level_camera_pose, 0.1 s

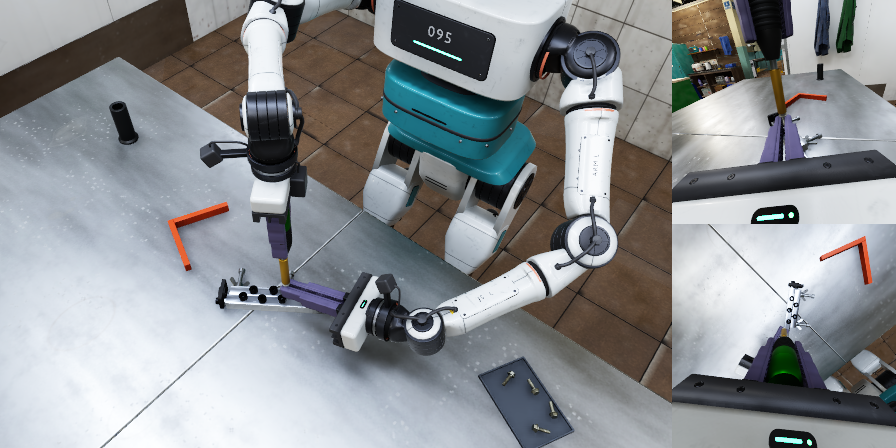R -83 736 590, 0 100 1, 9 -1 100, 36. L -76 874 587, -87 19 45, 45 0 89, 5. Base. Camera 1723, 1 76 65, 100 -1 0
R479684397500600501509499600036 L481719397413519545545500589005 B500500500

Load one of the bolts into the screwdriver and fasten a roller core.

R479684397500600500509500600000 L481716397412518545546500589000
